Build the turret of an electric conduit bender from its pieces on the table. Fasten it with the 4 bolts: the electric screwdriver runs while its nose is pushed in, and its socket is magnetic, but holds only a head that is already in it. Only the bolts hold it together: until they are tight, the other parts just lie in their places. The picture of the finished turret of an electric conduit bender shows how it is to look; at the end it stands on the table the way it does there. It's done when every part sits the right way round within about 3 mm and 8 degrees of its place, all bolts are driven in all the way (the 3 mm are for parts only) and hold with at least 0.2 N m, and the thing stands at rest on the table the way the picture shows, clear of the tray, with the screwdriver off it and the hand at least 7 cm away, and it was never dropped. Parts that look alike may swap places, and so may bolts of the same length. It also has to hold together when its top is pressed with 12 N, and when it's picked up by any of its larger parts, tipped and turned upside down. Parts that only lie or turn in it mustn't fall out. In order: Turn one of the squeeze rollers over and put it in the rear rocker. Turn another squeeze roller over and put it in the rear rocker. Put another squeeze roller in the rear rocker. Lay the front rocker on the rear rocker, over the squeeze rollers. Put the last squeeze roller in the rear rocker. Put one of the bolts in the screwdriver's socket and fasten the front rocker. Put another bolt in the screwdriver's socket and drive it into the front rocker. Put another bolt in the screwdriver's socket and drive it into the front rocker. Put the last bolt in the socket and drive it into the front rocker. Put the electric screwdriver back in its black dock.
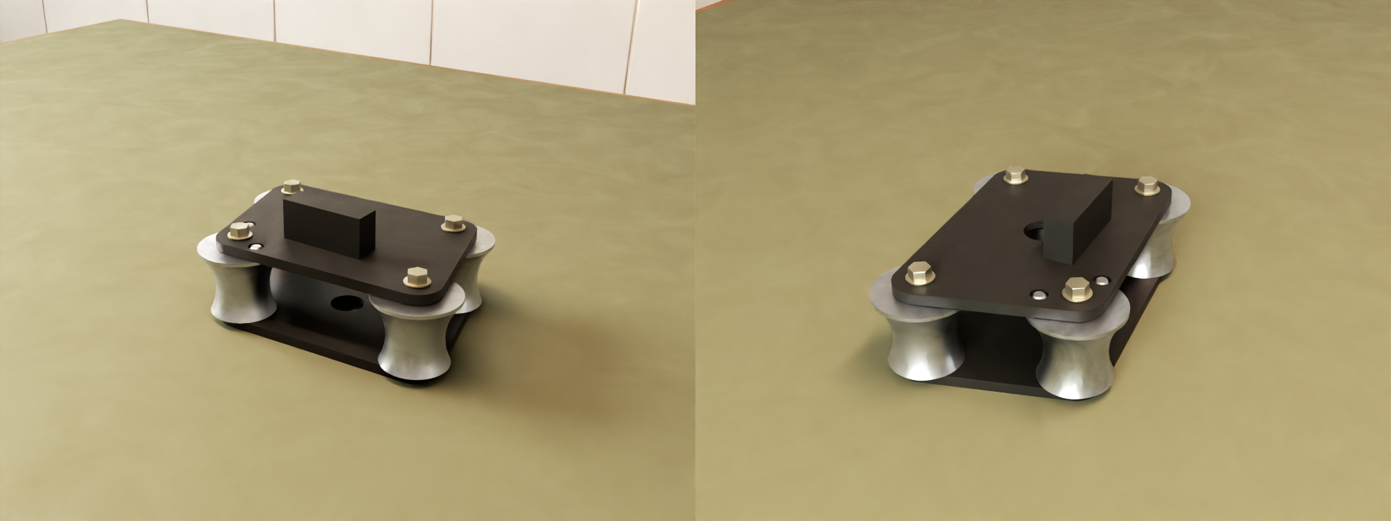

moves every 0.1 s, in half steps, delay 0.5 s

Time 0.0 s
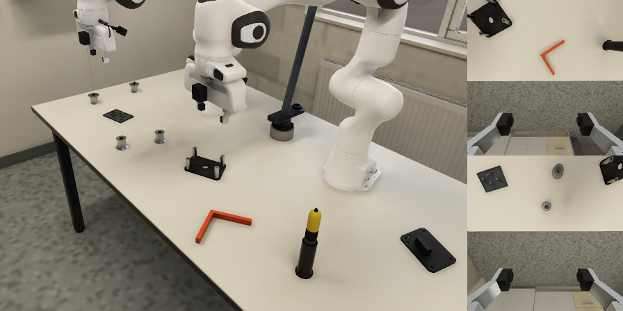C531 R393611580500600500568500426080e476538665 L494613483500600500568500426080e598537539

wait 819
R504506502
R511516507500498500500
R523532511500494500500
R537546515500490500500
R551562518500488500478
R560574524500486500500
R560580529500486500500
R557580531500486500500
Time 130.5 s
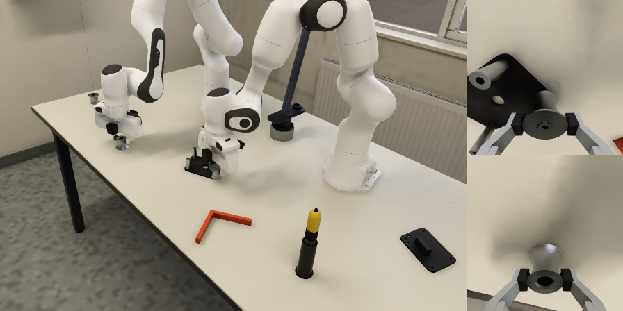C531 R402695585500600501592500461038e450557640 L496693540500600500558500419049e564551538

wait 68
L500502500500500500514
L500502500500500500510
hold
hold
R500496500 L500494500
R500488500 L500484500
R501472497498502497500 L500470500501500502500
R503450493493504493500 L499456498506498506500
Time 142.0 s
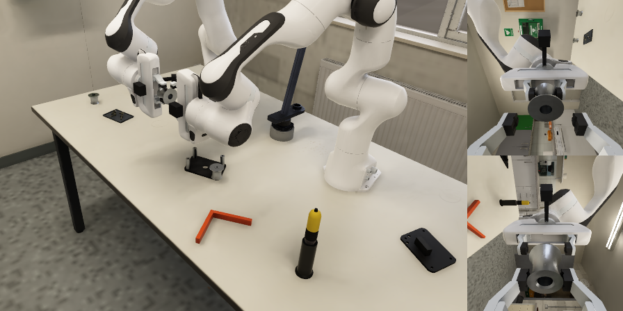C531 R457618528569501428501400499038e462545652 L463618521432501574501600499067e584544524

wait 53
L498500501501500502500
L496500505
L492500510
L487500513503500501500
L485502514
L486502516
L490500513
L494500509
L497500502500500500460
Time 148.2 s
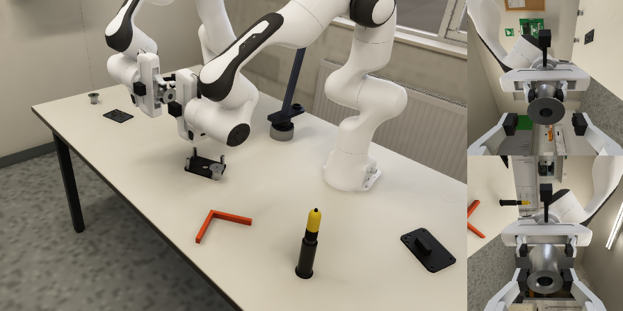C531 R457618528569501428501400499038e462545652 L462618523432500574500600500067e583544524

L498500501500500500460
L500500500500500500460
L500500500500500500460
L500500500500500500460
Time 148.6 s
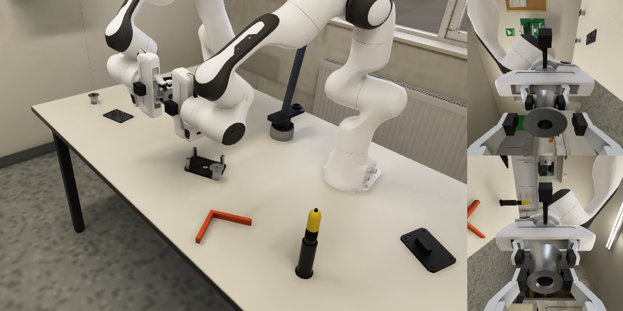C531 R457618528569501428501400499038e462545652 L459618525433499574500600501067e581545523

L500500500501500502490
L500500500500500500490
L500500500500500500490
hold
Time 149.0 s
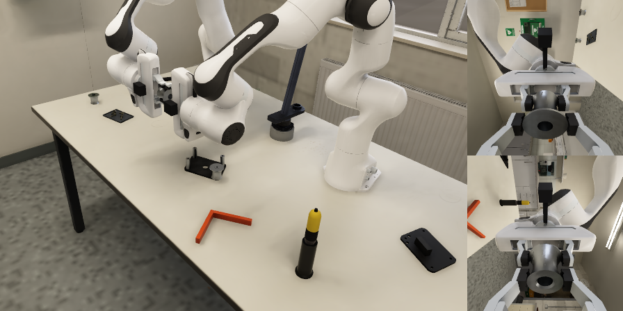C531 R457618528569501428501400499038e462545652 L459618525433499574500600501049e581545523

hold
hold
hold
hold
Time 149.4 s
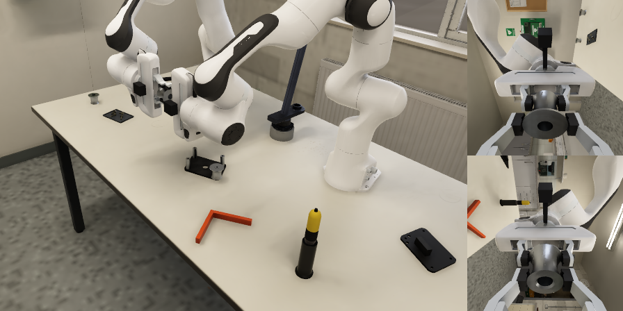C531 R457618528569502428501400499038e462545652 L459618525433499574499600501049e581545523

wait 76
R500500500499500498516
hold
hold
L500498500
hold
hold
R498500501 L502498499
R493502507501500502500 L507500496499500498500
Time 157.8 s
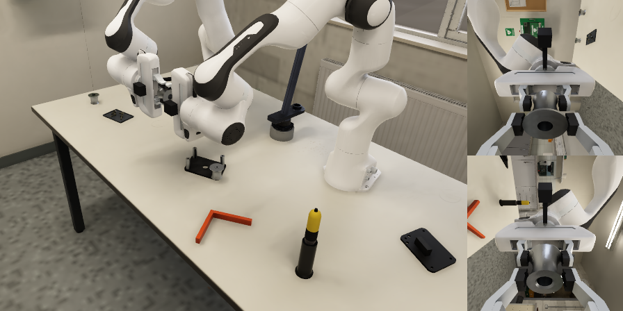C531 R457618528569501428500400499054e462545651 L459618525433499574500600501049e581545523

R484502519 L513504494496500498500
R471502541 L522512498490500492500
R462504561 L526522508484500486500
R454510578500498500500 L524532523477500481500
R453514588 L520540537473500479500
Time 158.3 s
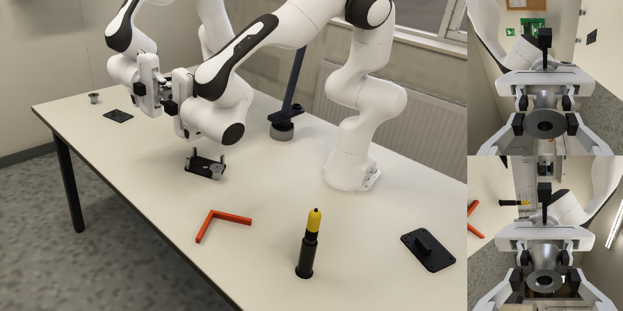C531 R456618528569501428500400499054e462545652 L460618525433499574500600501049e582545523

R457514594 L518542548470502478500
R464512597500498500514 L516542549469502477500
R464516602 L513542548469500477500
R462522603 L510540548469500477500
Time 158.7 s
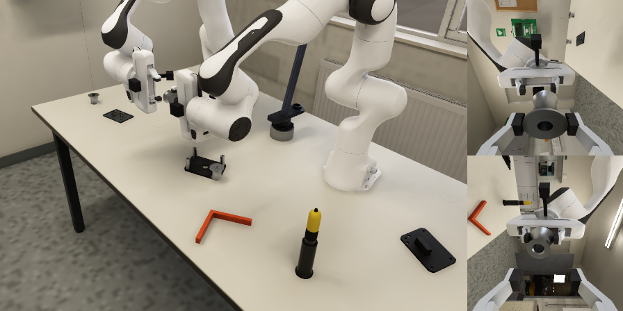C531 R449619540569502428501400499054e463543656 L464623527433513573509599490049e585542528

R462526603 L510542548469502477500
R464528602 L510542548469502477500
R467528603 L510542548471502476500
R468526604 L510540550471502476500
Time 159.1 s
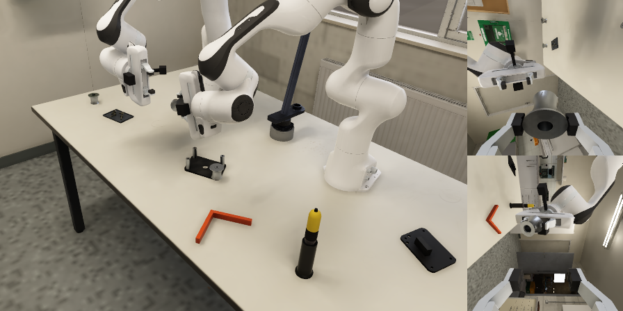C531 R440622560569502428501400498063e466541662 L468632536438539568525592469049e587540536

R466524605 L509542549471502476500
R465526608 L509542549469502477500
R467526607504498502500 L508542544469502477500
R468528609509498506500 L506544544472504477500
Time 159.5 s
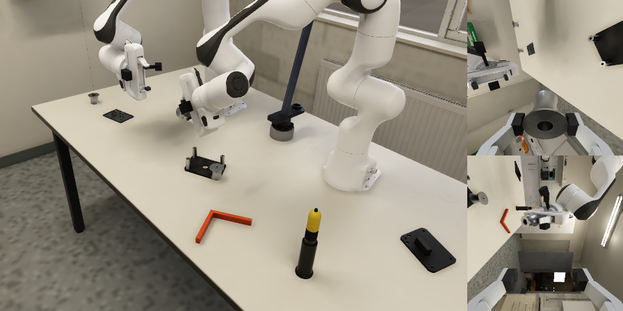C531 R433628581569502428501400499068e464541666 L470641546448563558539578450049e587540540

R472530607517498513500 L506546541472502477500
R472534604523498519500 L506546541472502477500
R471534602528498523500 L505546539472504477500
R470536603529498524500 L503550536472504477500
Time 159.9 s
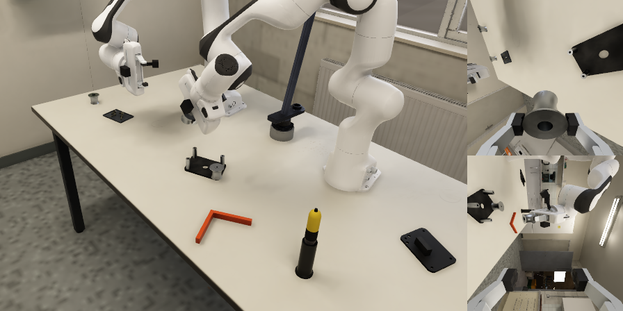C531 R426633604569503428502400498068e461541671 L472650556462582542550557435049e583541542

R470534603530500526500 L507554531474504476500
R474532603532500525500 L510556527475504478500
R473530601532500525500 L506554517477502481500
R470528600532500525500 L502548511482502485500
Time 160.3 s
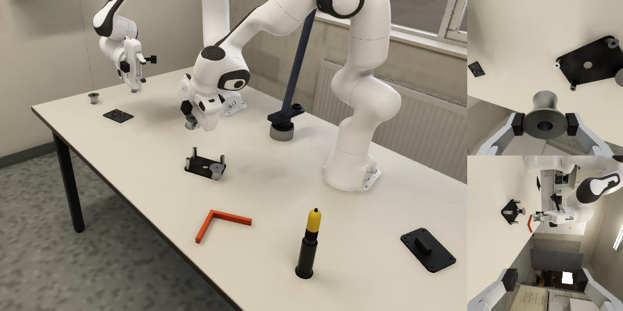C531 R420639625567521429513402483068e463540676 L473660564479595524557532424049e576544542

R468526602533500527500 L500536504490502492500
R468528602533500527500 L501526502495502496500
R466532601530500526500 L498512501
R464536602530500526500 L500502500500500500500
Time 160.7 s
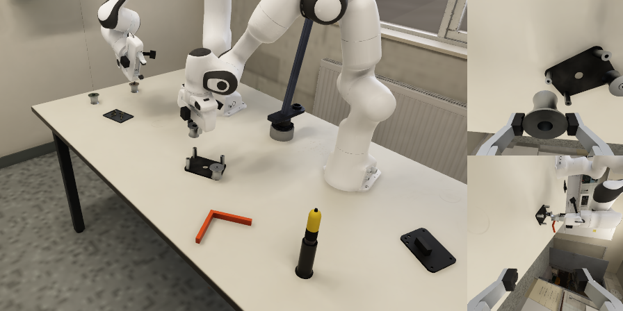C531 R414646647561547436530412463068e468539679 L474672570495600506559508419049e566549545

R464538602533500527500 L500498500
R465538604533502527500
R464542602531502528500
R463546600531502528500
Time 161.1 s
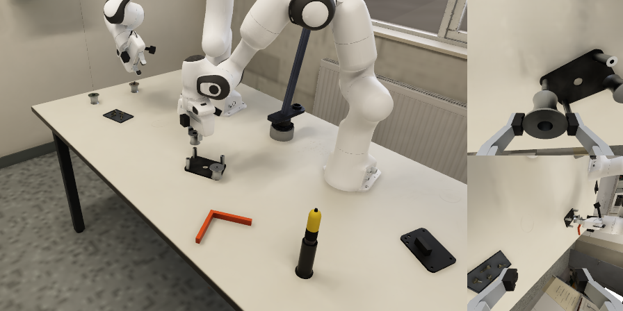C531 R407652668549570448544429445068e472538680 L474678570500600501558501419049e561553546

R463548596531502528500
R460548592531502528500
R460556588531502528500
R461562582530502526500e451518528
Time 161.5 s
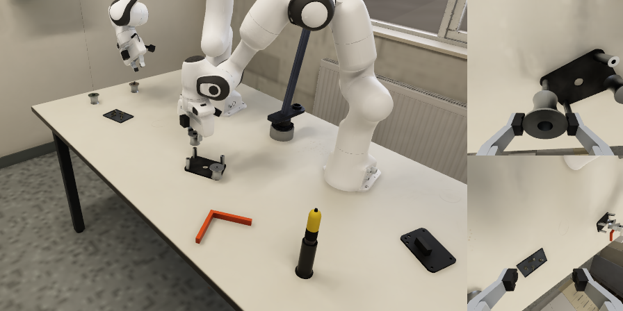C531 R400660689534587465554451432068e471538683 L474678570499600501558501419049e561553546

R466562568526502524500
R473556547521502520500
R482544528516500514500
R489532516508500509500
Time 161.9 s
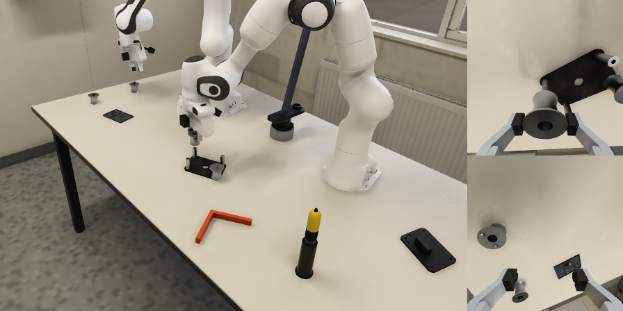C531 R392670708516597484560478423068e465540685 L474678570499600501558501419049e561553546

R493516507
hold
hold
hold
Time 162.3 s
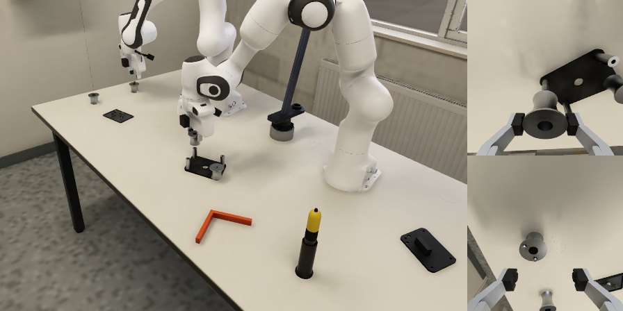C531 R386682719503600499561497420068e455545691 L474678570499600501558501419049e561553546

hold
hold
hold
hold
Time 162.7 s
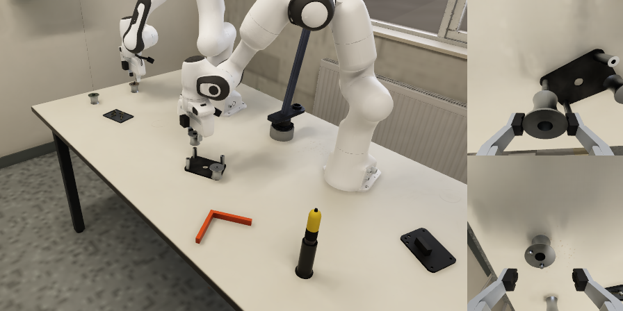C531 R385684720501600500561499420068e453546691 L474678570499600501558501419049e561553546

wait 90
R498504501 L500502500
R495512503 L500506500
R494526506501500502500 L500514500
R493536507 L500520500501500497500
R496538505 L502524499
R497534502 L499522498
R498524501 L500520500
R500516500 L500520500
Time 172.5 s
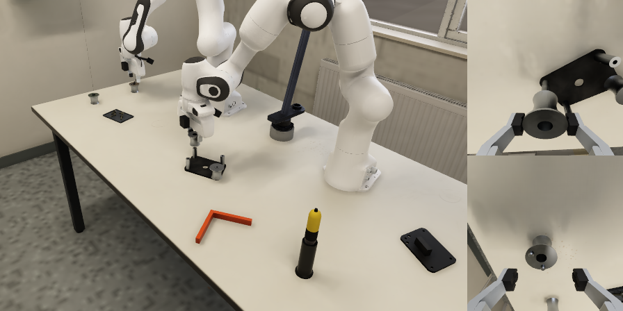C531 R384686721500600500561500421068e450547692 L474679570499600501558501419049e560553546

R500506500 L500520500
L500518500
R500500500 L500512500
R500500500502500499460 L500508500
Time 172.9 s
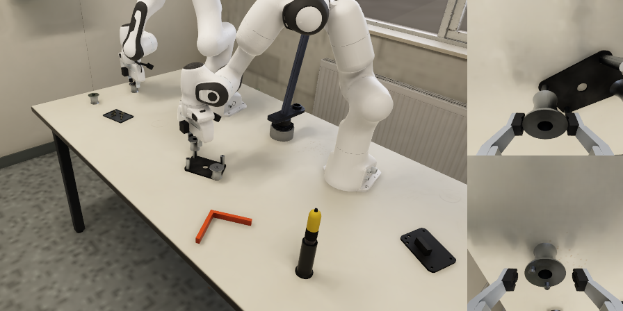C531 R384694721500600500561500421068e444551695 L474684570501600501558501419049e557556546

R500500500502500499460 L500504500
R500500500500500500460
R500500500500500500460
R500500500500500500490
